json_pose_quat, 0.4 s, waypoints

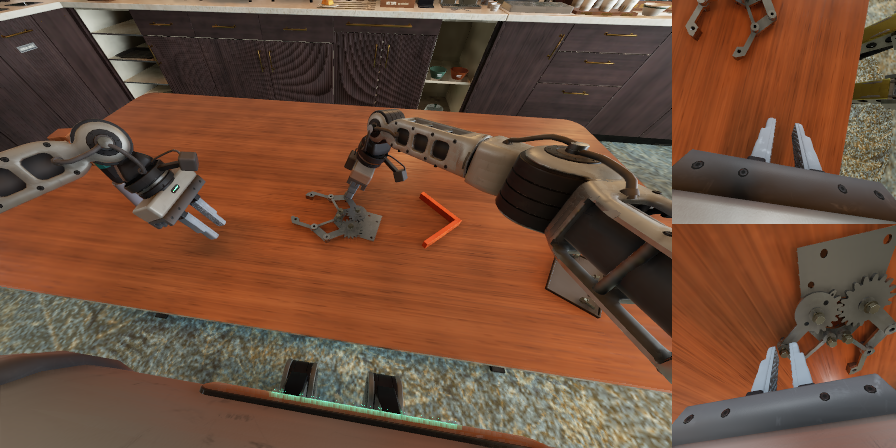R 571 32 803, 6 30 -95, -98 19 0, 17. L 360 302 863, 0 -43 -90, -100 0 0, 24. Base. Head 8 52. Camera 114 10 1238, 61 8 -79, 14 -99 0
{"right": {"position": [0.571, 0.032, 0.803], "rotation": [0.118, -0.629, 0.762, 0.099], "gripper": 0.017}, "left": {"position": [0.360, 0.302, 0.863], "rotation": [0.154, 0.690, -0.690, 0.155], "gripper": 0.024}, "base": [0.000, 0.000, 0.000], "head": [0.138, 0.908]}

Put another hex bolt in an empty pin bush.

{"right": {"position": [0.558, 0.000, 0.844], "rotation": [0.081, -0.625, 0.772, 0.082], "gripper": 0.020}, "head": [0.138, 0.907]}
